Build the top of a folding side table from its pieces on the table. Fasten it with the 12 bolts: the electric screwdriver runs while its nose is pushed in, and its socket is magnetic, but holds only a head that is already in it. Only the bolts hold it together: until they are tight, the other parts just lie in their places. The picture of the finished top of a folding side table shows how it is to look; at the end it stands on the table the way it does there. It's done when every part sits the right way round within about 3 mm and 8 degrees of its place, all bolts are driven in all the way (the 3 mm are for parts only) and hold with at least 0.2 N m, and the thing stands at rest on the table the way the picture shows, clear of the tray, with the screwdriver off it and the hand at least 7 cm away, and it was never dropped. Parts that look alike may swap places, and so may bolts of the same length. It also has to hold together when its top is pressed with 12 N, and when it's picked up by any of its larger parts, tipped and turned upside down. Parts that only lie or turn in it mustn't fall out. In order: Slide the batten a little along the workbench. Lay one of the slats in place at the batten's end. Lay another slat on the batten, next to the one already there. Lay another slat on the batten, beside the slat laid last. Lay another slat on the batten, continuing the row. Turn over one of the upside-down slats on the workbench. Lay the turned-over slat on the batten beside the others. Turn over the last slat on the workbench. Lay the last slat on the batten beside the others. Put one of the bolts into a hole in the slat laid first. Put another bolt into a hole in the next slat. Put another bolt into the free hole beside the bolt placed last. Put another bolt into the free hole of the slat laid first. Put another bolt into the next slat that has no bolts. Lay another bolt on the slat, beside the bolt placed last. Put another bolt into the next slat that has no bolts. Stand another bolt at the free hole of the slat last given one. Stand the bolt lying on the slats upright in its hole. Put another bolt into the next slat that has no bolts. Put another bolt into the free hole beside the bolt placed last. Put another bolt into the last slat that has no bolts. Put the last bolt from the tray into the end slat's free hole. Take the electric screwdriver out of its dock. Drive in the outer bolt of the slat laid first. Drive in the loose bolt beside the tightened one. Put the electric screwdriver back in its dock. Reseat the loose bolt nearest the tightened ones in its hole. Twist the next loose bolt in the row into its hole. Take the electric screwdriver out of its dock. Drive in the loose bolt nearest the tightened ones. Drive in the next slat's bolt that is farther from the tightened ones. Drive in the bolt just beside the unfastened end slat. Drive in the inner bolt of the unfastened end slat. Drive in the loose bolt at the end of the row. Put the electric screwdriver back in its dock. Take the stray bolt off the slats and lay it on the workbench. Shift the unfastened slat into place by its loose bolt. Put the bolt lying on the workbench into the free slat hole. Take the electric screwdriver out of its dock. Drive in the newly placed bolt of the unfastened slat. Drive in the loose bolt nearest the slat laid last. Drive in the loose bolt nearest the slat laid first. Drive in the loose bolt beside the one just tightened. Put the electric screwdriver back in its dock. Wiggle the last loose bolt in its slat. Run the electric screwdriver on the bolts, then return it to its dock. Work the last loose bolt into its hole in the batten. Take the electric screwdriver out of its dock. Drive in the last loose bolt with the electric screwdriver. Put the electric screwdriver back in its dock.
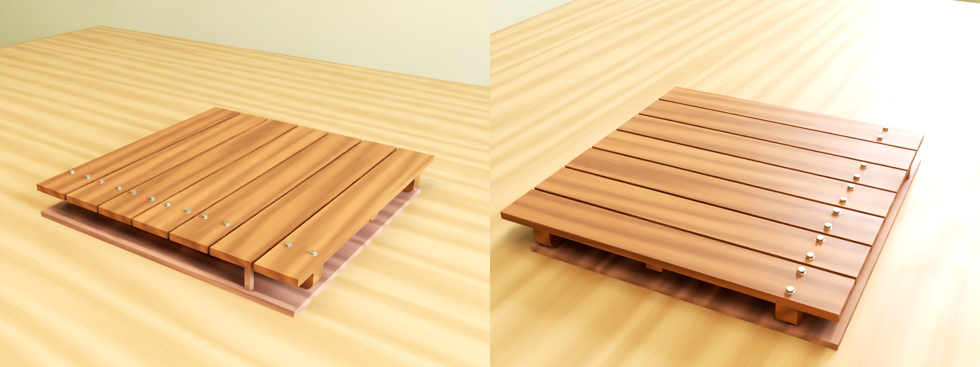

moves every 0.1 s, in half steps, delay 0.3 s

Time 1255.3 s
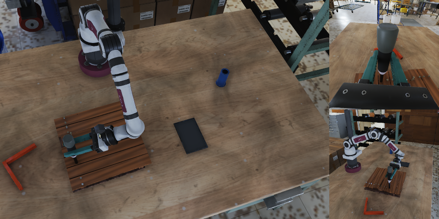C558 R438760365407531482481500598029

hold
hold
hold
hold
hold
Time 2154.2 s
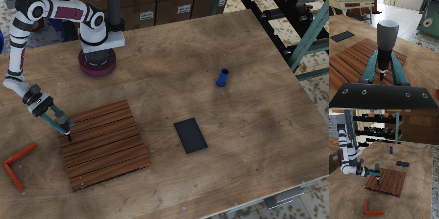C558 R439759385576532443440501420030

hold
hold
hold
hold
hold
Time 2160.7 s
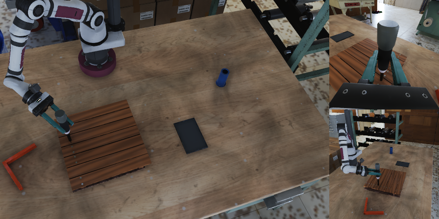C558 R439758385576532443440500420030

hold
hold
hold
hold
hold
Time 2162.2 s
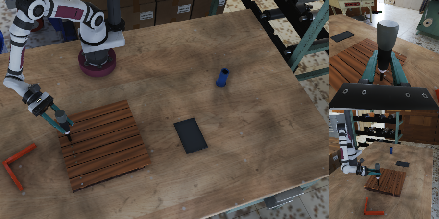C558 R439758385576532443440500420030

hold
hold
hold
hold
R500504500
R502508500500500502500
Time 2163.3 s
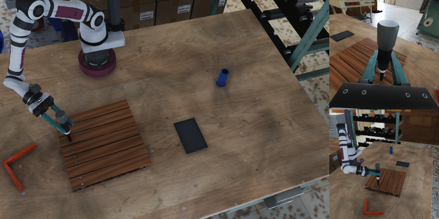C558 R439759385576533444441500420030

hold
hold
hold
hold
hold
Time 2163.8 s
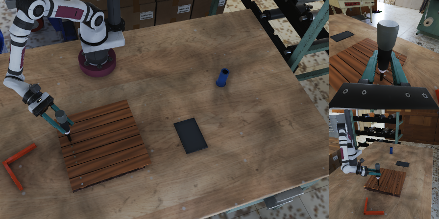C558 R439758385576533443440500420030

hold
hold
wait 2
R502502500500496502500
R502502502500490502500
R500502502498490500500
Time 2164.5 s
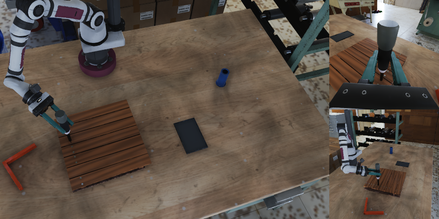C558 R439758385575533443440501420030

R500502502
R500498500
R500496500
R500496500
R500492500
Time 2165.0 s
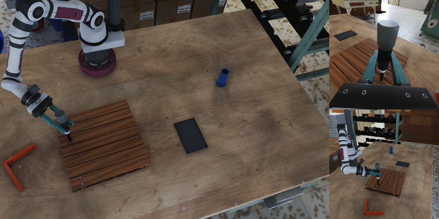C558 R440758385578533447444500417030

hold
hold
hold
hold
hold
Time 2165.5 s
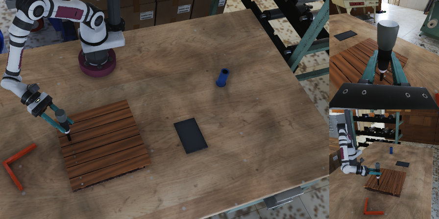C558 R440757385578533447444500417030

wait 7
R500498500
R500494500
R500490500500498500500
R502486500500492500500
R502482502500484500500
R501478504500478500500
R501480504500478500500
R501486504500482500500
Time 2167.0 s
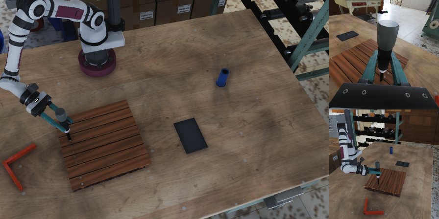C558 R440754385581533452449500414030

R500490502500488498500
R500494500500494498500
hold
hold
hold
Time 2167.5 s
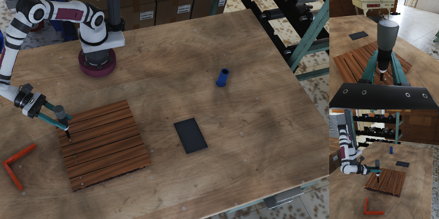C558 R440751386588533464462500407030

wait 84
R500500502500496500500
R500504502500492500500
R502510502500486500500
R503514504498480500500
R501516504498478500500
R501516504500476500500
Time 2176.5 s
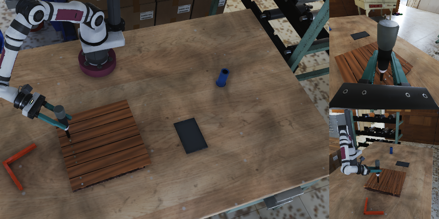C558 R440752387589533468466500406030

R501514504500480500500
R501510504500488500500
R500504502500494500500
R500500500
hold
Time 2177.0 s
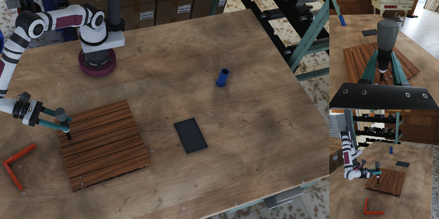C558 R441756388593533486486500401030

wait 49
R498500500
R498504500
R500506500
R500504500
R500504500
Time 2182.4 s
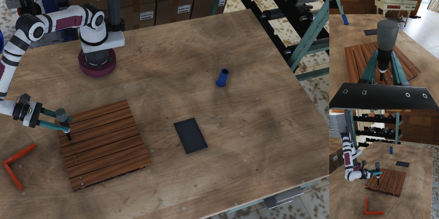C558 R440757388594533488487499401030

R500506500
R500506500502498500500
R500508500
R500510502
R500510502
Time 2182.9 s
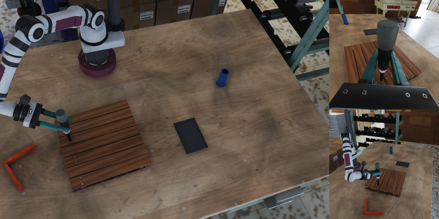C558 R440758388594533488487499401030

R500508500
R500508500
R500508500
hold
hold
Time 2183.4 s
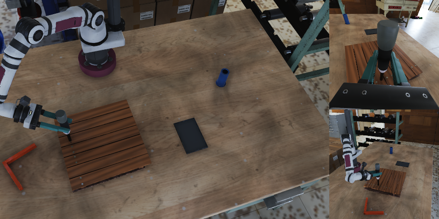C558 R440759388594532489489500401030

hold
R502508502500500502500
hold
hold
hold
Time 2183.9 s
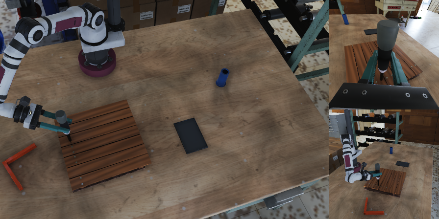C558 R440759388594532488488500401030

R500508500
hold
hold
hold
R500506502
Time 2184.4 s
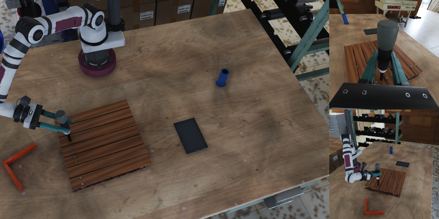C558 R440759388594532488488500401030

R502502502
R502500502
R500498500
R500500502500496500500
R500500502500490500500
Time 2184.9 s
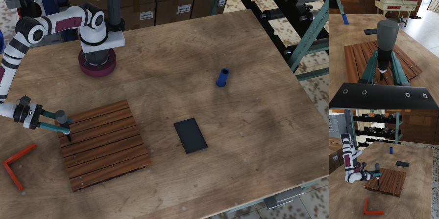C558 R440759388594533488488500401030

R500500502500490502500
R500498502
R500496500
R500492500
R500492498502506500500
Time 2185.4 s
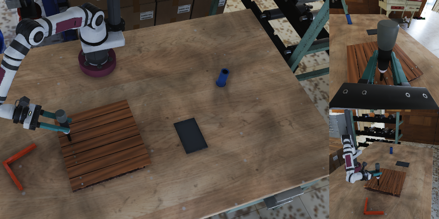C558 R440758388594533493493499400030

R500496498500514500500
R499498496500520500500
R497498496500522500500
R497498496500520500500
R497498496500520500500
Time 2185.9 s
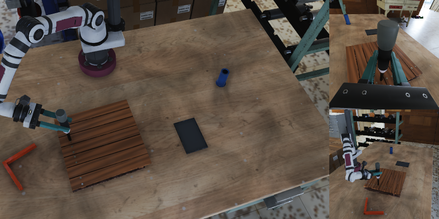C558 R441757388593533487486500401030

R499498496500520500500
R497500496500520500500
R498498498500514500500
hold
R500496500
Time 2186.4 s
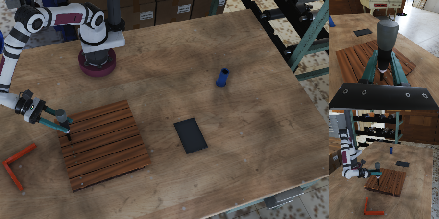C558 R440757387589533468467500406030

hold
hold
hold
hold
hold
